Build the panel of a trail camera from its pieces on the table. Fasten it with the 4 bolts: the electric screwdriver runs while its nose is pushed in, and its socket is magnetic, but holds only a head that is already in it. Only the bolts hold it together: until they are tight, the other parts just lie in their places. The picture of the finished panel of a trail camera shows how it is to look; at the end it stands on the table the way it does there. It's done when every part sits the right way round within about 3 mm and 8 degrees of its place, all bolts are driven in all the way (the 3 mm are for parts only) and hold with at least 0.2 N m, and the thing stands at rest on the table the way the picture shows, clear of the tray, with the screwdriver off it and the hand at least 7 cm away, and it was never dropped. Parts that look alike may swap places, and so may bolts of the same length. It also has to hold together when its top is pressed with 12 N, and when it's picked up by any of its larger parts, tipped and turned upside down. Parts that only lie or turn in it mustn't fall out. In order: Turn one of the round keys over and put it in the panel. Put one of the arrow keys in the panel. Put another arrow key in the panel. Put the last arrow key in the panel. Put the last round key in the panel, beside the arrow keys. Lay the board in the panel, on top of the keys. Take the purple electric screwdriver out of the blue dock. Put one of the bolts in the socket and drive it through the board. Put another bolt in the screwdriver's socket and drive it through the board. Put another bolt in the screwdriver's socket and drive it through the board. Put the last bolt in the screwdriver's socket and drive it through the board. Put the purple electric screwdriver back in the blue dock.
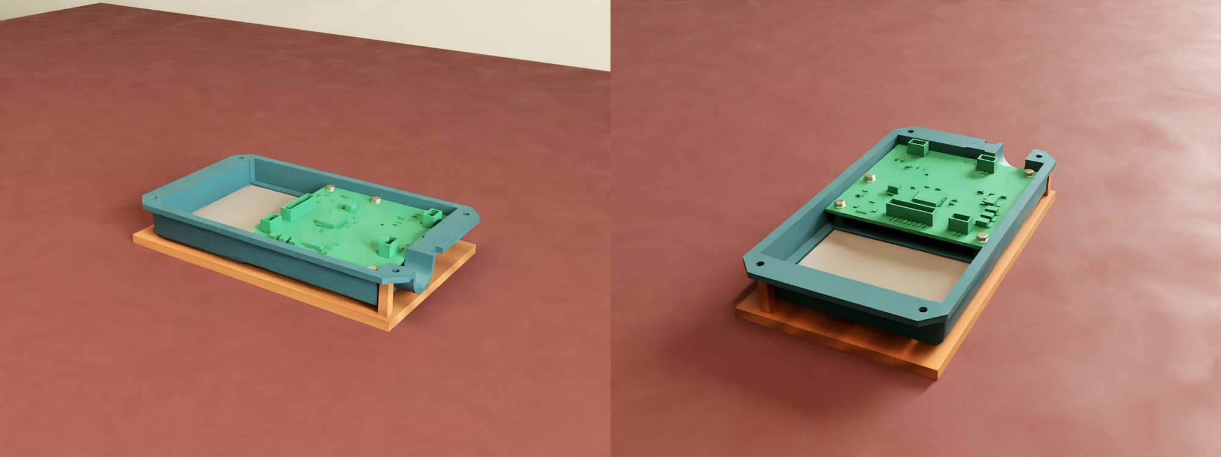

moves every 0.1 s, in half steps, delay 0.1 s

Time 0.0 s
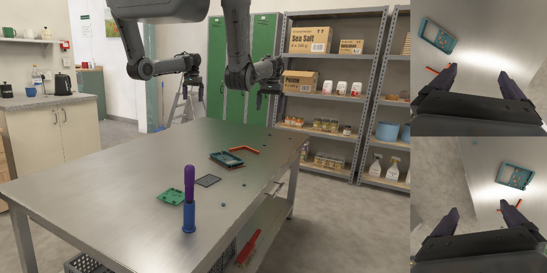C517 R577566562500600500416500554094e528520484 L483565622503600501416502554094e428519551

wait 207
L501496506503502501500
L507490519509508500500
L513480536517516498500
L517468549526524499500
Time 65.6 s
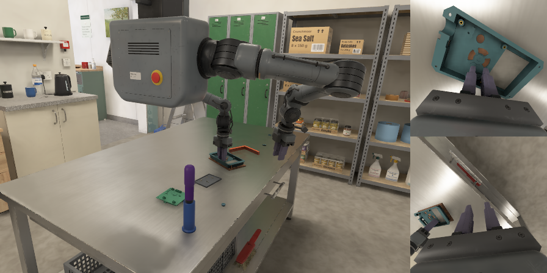C517 R582612526494598519534520408028e599517445 L526640585497600500575502434016e460537595

L500502500
L500504500
hold
L500500500
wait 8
L500500500500500500505
L500500500500500500504
hold
hold
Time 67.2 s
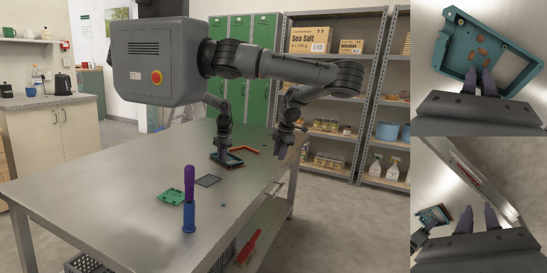C517 R582612526494598519534520408028e599517445 L526640585497600500575502434016e460538595

L500498500
L500488500
L500476500
L501466502
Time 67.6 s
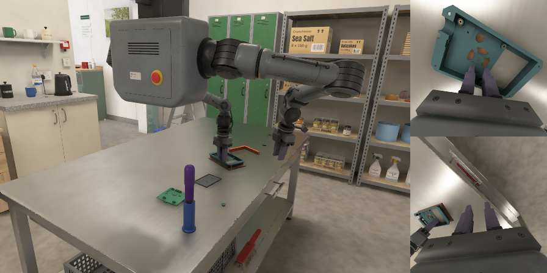C517 R582612526494598519534520408028e599517445 L526639585497600500575502434020e460537596

L501460502
L500464500
L500472500
L499484498
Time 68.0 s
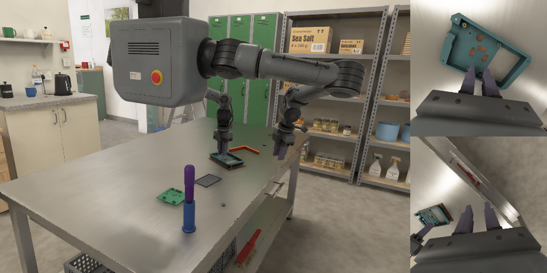C517 R582612526494598519534520408028e599517445 L526631585498600500575502434020e459533598

hold
L500500500
hold
hold
hold
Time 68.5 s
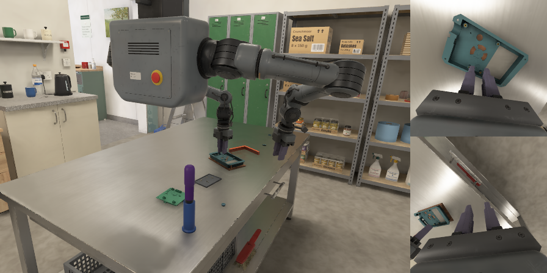C517 R582612526494598519534520408028e599517445 L526629585497600500575502434020e459532599

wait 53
B506498504
B516494512
B527489521
B537485528
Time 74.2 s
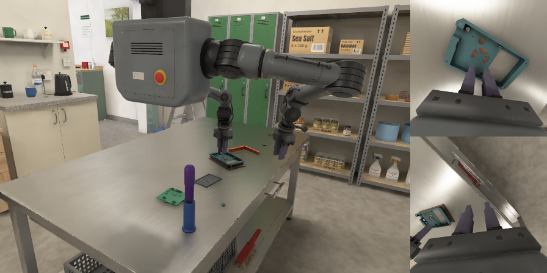C517 R584612531493598519536520409028e602517449 L527630589497600500577502436020e459532601

B546483534
B552481539
B557479542
B559478544
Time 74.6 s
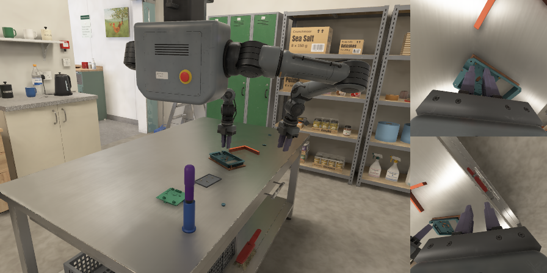C517 R597612559491598518546520413028e622517476 L533629610497600500583502445020e465532613

B559479544
B556480542
B552481539
B545483534
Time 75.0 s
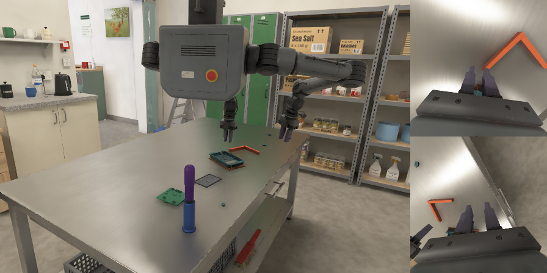C517 R608612595489598517557520420028e644517516 L538629637498600500590502456020e470532630

B537486527
B527489520
B516493513
hold
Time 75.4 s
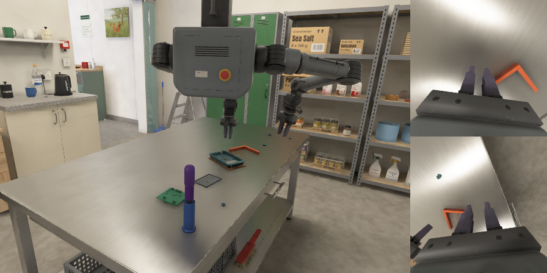C517 R613611616488598516563520425028e655517544 L540629653498600499593502463020e472532642

hold
hold
hold
hold
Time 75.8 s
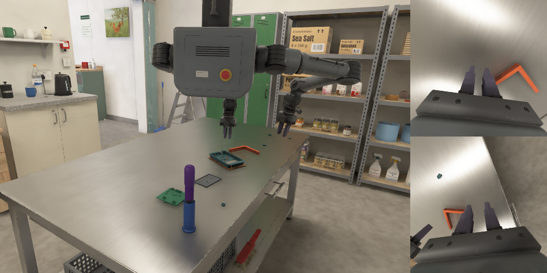C517 R612612616488598516563520425028e656517546 L539629652497600499593502464020e472532642

hold
hold
hold
hold
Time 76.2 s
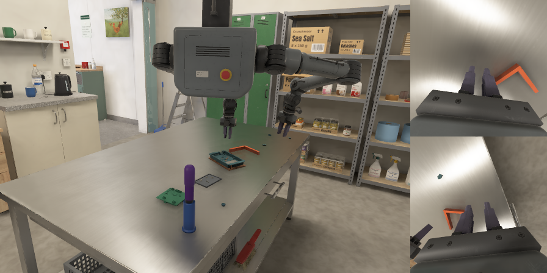C517 R612612616488598516563520425028e656517546 L539629653497600499593502464020e472532642

hold
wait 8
R497504508499498498500 L491498500
R493508517499496498500 L479496499
R487514533496492497500 L459492502501500497500
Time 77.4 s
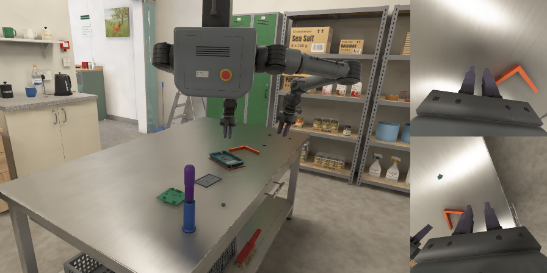C517 R613612617488598516564520426028e656518547 L539629653498600499593502464020e471532643

R483522548495490494500 L442488504503500496500
R476530565494486492500 L424486504503500496500
R474536575493484490500 L414484502502500495500
R473538578491484491500 L408482503502500495500
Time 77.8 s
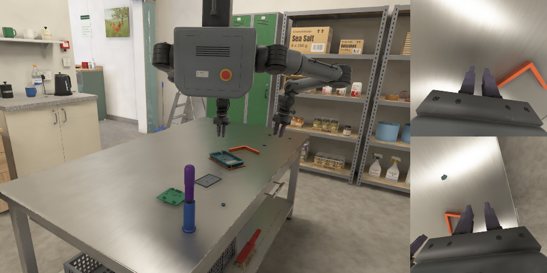C517 R609617627491599511570514430028e652524561 L526627653500600501593501464020e456531645

R470538577491482491500 L407482501502500495500
R472536576493484490500 L409484500502500495500
R474536575494486492500 L410484497502500495500
R479534566493488495500 L411484499502500495500
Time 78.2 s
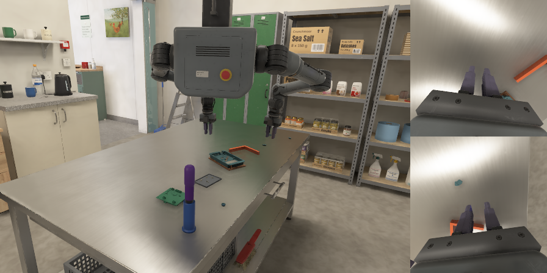C517 R603625644497600504579505439028e640530583 L506623653504600503593497464020e432528644

R481532553495490494500 L410484502502500495500
R487524537498494496500 L411484501502500495500e406474461
R493516521e477500522 L411484499502502495500
R500508509 L411484499502502495500
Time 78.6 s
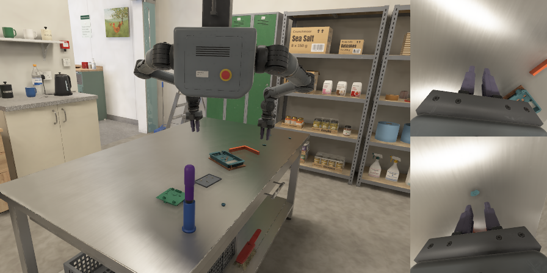C517 R599632656500600500584500445028e627534597 L486619653508600505593494464020e410524636

L410482497502500495500
L408482498
L409484500502500495500
L419486502502500495500
